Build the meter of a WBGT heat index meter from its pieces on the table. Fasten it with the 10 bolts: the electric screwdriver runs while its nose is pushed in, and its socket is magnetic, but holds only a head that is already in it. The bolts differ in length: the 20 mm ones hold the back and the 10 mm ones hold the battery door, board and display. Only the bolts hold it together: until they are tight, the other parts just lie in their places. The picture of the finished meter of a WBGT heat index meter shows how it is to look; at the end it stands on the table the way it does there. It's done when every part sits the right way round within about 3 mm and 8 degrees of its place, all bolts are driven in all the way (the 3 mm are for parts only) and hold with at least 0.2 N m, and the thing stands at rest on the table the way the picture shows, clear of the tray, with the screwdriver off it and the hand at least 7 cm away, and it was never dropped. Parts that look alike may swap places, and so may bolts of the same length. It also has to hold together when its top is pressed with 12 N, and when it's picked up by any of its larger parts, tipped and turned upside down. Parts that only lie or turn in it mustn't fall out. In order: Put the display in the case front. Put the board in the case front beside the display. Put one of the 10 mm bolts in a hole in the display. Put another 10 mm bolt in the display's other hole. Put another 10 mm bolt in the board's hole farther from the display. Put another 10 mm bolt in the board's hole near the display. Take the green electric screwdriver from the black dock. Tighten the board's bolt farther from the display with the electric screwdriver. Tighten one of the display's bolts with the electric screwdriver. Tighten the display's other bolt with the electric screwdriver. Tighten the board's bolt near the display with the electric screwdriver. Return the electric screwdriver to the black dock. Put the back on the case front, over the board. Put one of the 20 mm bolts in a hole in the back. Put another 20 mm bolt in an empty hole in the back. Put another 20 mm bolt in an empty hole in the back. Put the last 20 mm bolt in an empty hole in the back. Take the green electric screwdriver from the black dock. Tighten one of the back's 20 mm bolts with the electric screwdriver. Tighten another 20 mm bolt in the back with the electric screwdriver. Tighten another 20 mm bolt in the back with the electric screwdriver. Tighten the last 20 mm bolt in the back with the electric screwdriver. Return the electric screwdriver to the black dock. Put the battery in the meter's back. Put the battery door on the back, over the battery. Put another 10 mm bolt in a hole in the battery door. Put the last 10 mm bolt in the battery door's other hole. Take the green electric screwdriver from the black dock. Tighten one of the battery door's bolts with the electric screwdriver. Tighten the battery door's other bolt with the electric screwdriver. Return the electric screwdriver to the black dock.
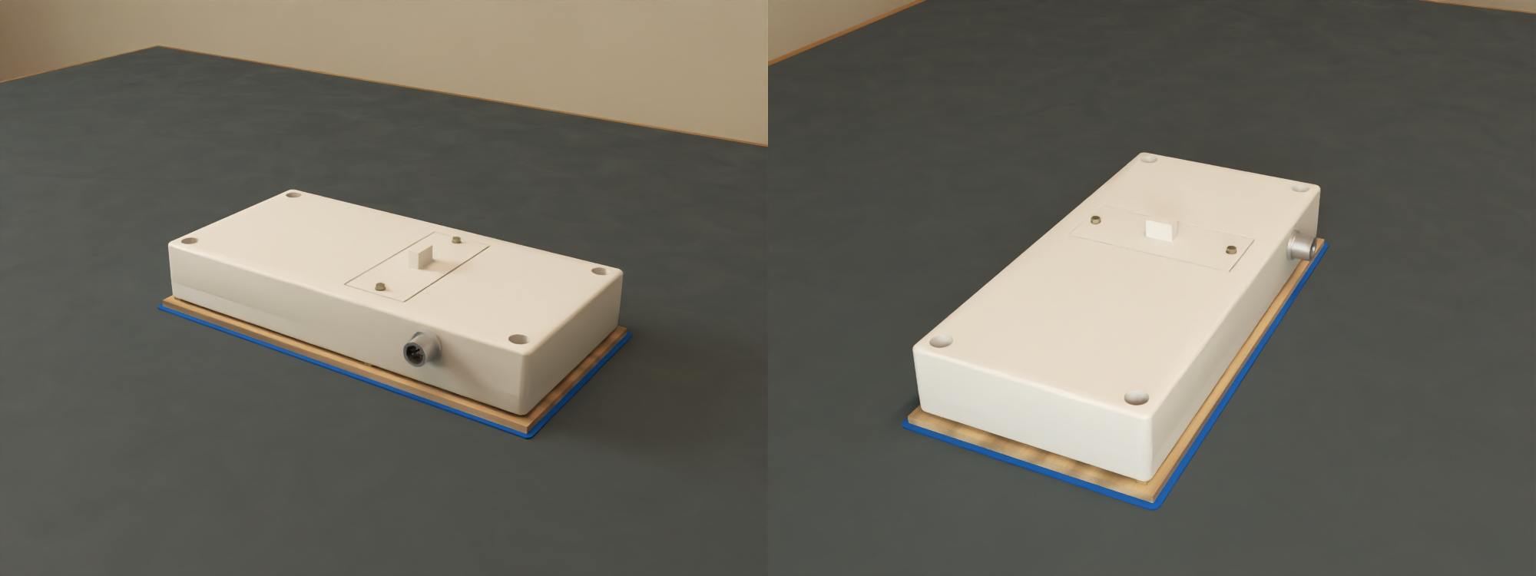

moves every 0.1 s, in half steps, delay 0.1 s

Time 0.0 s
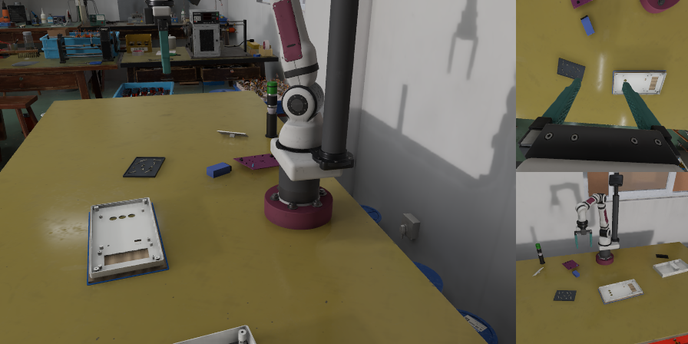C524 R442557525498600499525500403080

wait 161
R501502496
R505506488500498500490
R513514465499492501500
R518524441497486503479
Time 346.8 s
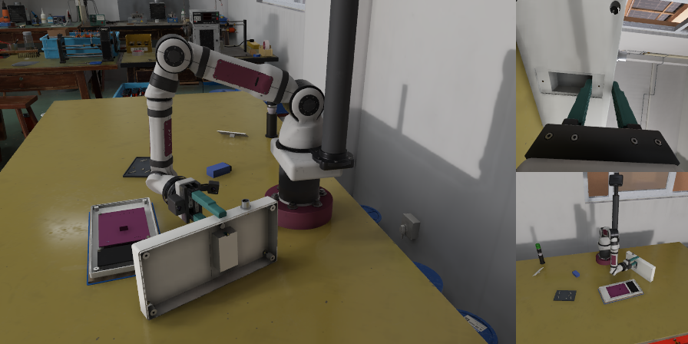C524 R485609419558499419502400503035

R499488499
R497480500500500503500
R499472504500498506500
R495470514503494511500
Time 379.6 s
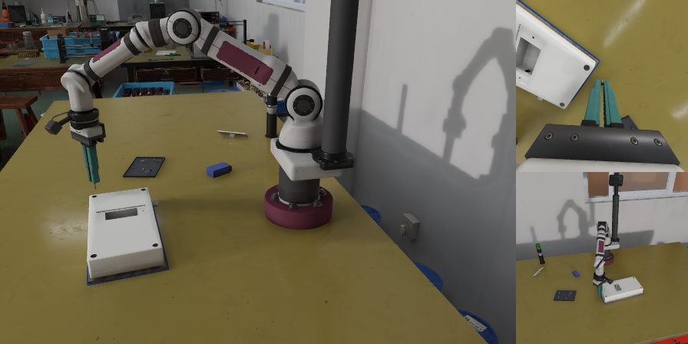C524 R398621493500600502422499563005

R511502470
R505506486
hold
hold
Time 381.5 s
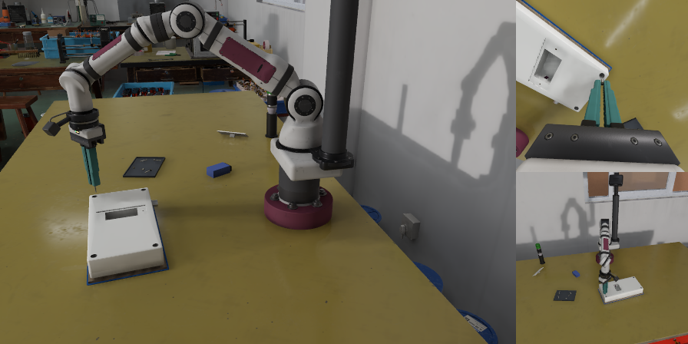C524 R401620486501600502422500563005

R497508494
R498510496
R498510496
R499512499
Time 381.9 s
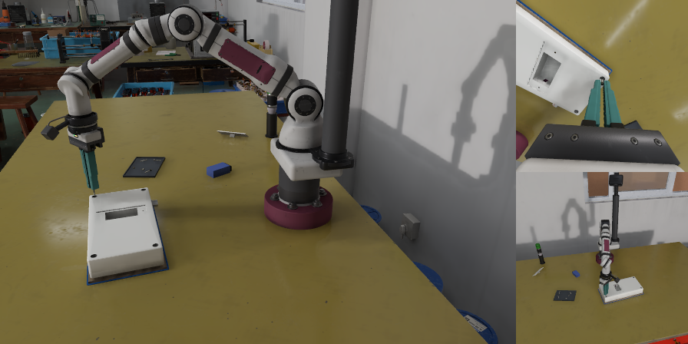C524 R400622485501600502422500563005

R499512501
R499512501
R500510500
R500510500
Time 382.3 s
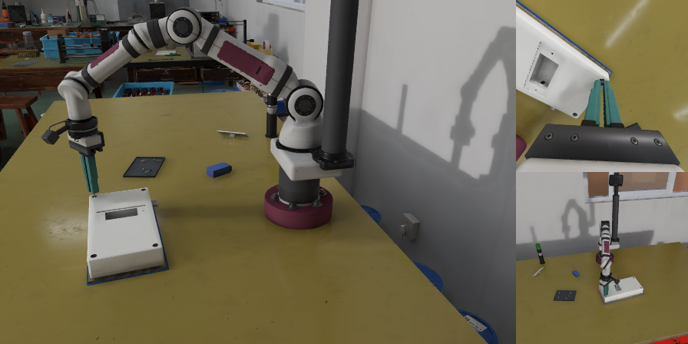C524 R400625485501600502422500563005

R500512500
R500512500
R500512500
R500508500
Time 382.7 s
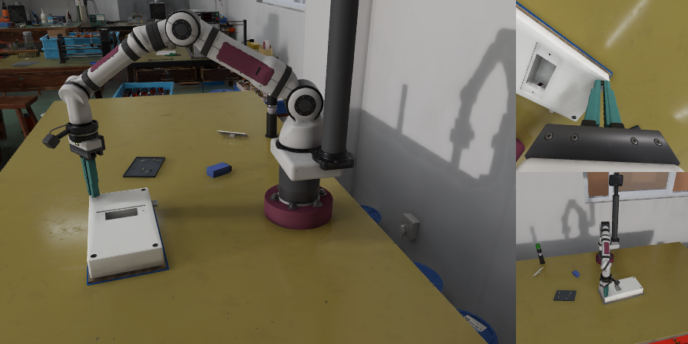C524 R400627485501600502422499563005

R500504500
hold
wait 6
R500500500500500500514
R500500500500500500507
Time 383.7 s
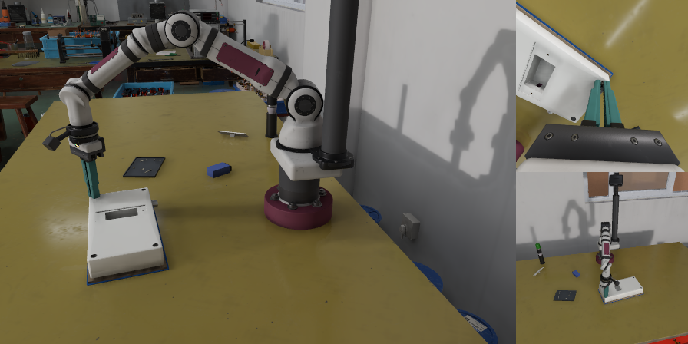C524 R400628485501600502422499563005

hold
hold
hold
R500494500
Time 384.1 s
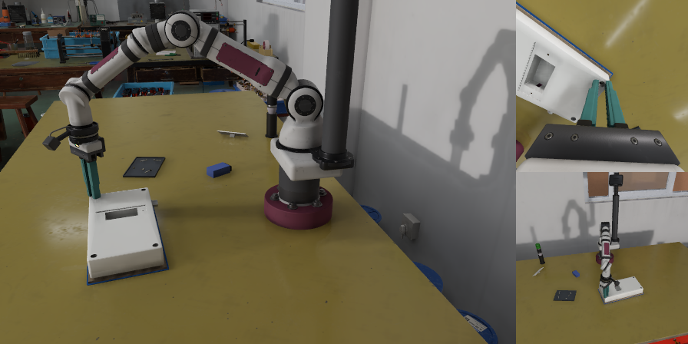C524 R400628485501600502422499563012

R500484500
R500464500
R499446499
R497448500
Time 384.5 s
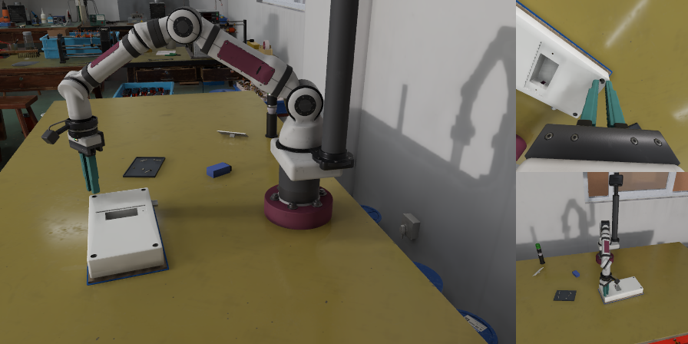C524 R400623485501600502422499562012

R500464500
R500482500
R500494500
hold
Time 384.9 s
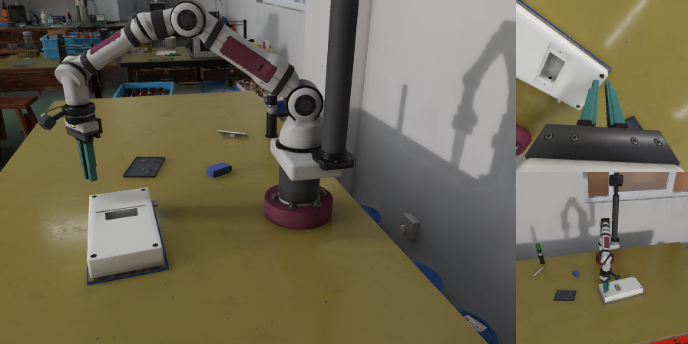C524 R400616485501600502422499563012

hold
R500500500
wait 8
R500502506
R502504513500504500500
R506508532501510499500
R513514557503516497500
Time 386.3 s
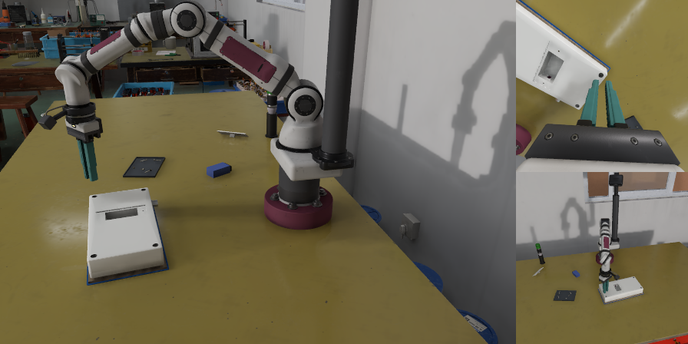C524 R400616486501600502423500563012

R517518583501522496500
R517522600501526496500
R520524605503528497500
R522524604504528496500
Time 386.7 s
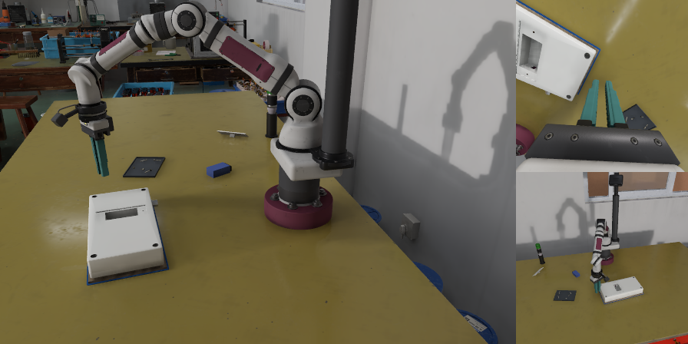C524 R403620502504600502433501574012

R522524604504528496500
R520524602504528496500
R519524604504528496500
R519524604504528496500
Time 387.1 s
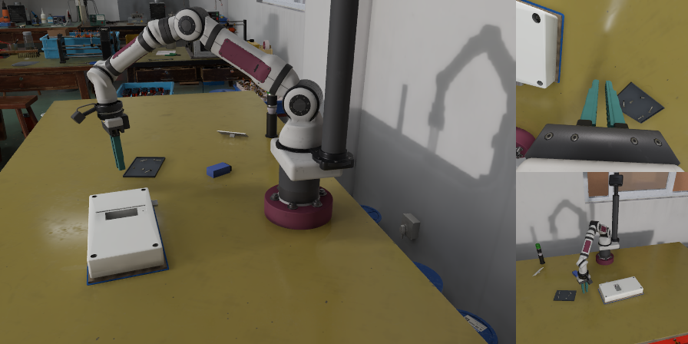C524 R407625523508600503449502586012

R520522605504528496500
R520520605504528496500
R522522604504528496500
R523522602506528497500
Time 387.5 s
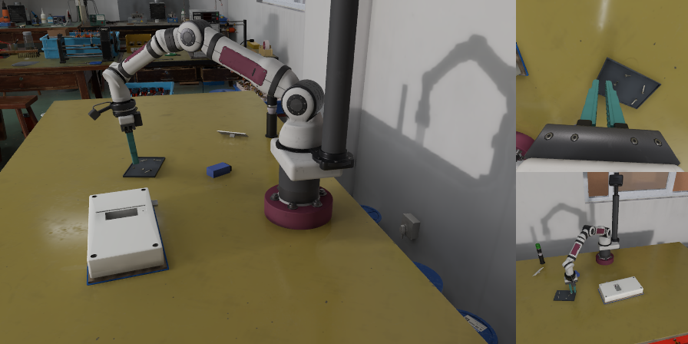C524 R411630544512599502468502595012

R520522597506526497500
R516520590504524496500
R510516569503518497500
R506510541503510500500
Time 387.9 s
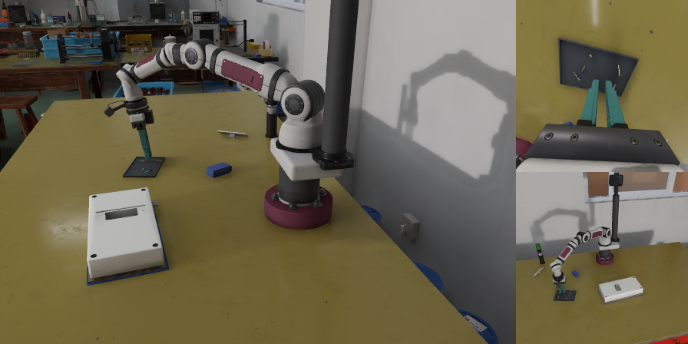C524 R414634564515599501486501599012

R502504518503504500500
hold
hold
R499500501
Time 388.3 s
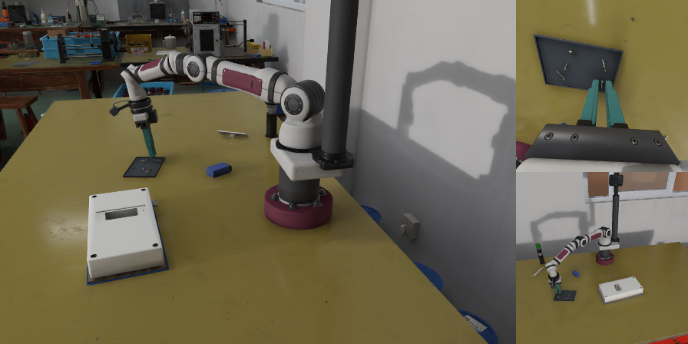C524 R415635570516599501491500600012

hold
hold
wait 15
R500502500
R500506500
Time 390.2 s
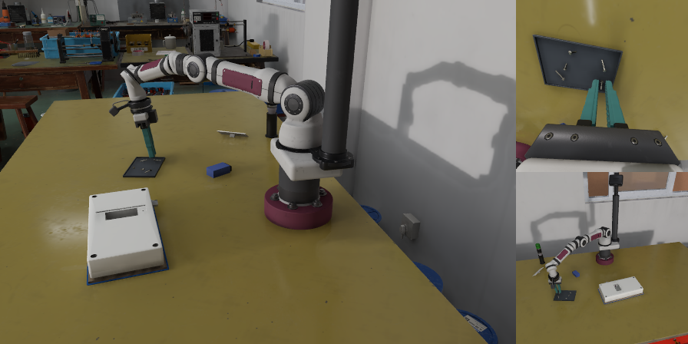C524 R415635570516599502491500600012

R501510499
R503516500
R501518501500502500500
R500516503
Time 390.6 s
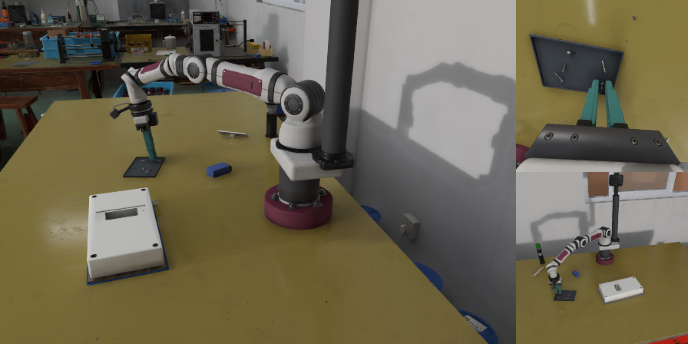C524 R416638570516599501491500600012

R501510501
R500506500
hold
hold
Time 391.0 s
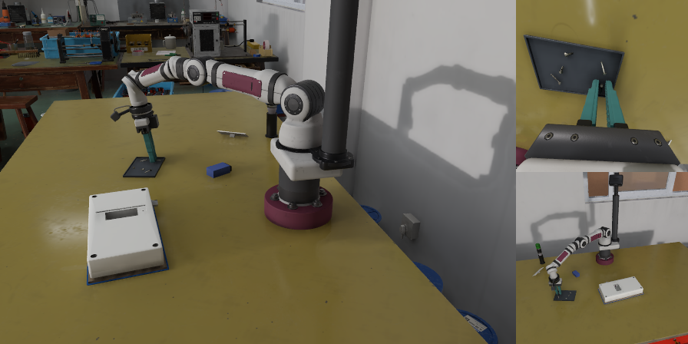C524 R416640570516599501492500600012

R500504500500500500488
hold
hold
hold
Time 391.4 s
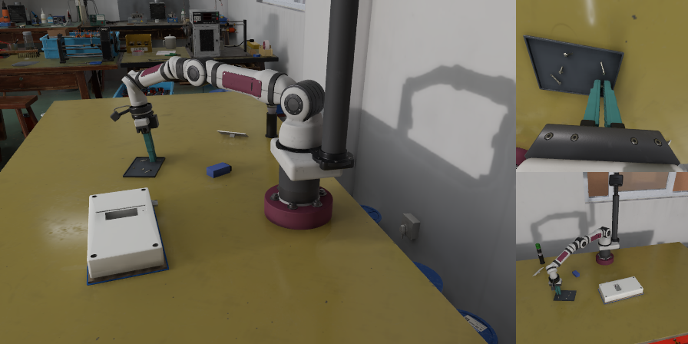C524 R416640570516599502492500600006

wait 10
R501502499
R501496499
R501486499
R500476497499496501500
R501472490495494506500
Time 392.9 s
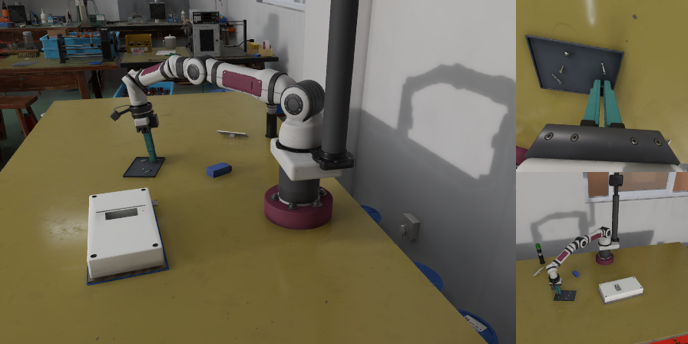C524 R416638570516599502492500600006

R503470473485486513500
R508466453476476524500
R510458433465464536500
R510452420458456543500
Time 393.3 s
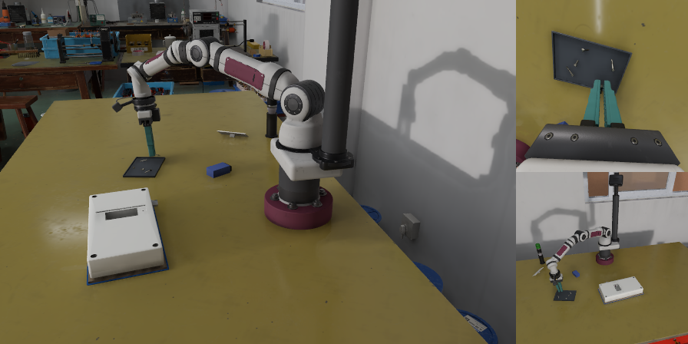C524 R416632564506600494481507598006

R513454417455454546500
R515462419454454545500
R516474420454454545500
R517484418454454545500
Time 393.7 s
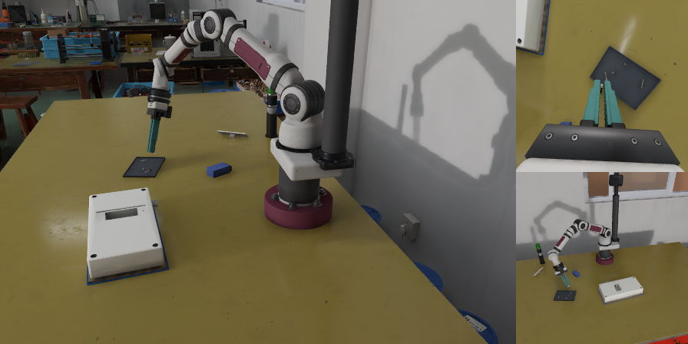C524 R419623547483592464447522582007

R519498414454452547500
R520508413454450547500
R523522413453450549500
R527532414451450548500
